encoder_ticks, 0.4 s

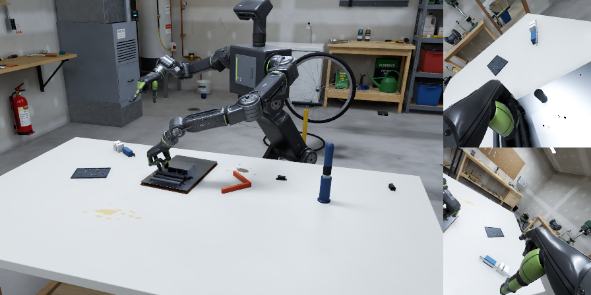R joints 44 62 -37 122 46 -61 37, 520 -240 1018, 33 9 -94, 91 24 34, 72, tips 15 -12 123, 15 106 123, 6 43 75, -10 40 66, -21 39 59. L joints 69 24 -85 56 91 -44 -23, 614 100 799, -6 0 -100, -65 76 4, 0, tips 21 -44 81, 17 -48 124, 7 -43 75, -10 -40 66, -22 -39 60. Torso joints 422. Base. Camera 1229 1495 1476, -52 -78 -36, -83 55 0
2549,2748,1625,3436,2567,1353,2467,72,15,-12,123,15,106,123,6,43,75,-10,40,66,-21,39,59,2832,2317,1078,2686,3087,1547,1784,0,21,-44,81,17,-48,124,7,-43,75,-10,-40,66,-22,-39,60,422,0,0,2048

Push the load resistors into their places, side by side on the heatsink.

2548,2748,1625,3436,2567,1353,2467,72,15,-12,123,15,106,123,6,43,74,-10,40,66,-21,39,59,2827,2317,1077,2690,3083,1552,1788,0,21,-45,81,17,-48,125,6,-43,75,-10,-40,66,-22,-39,60,422,0,0,2048
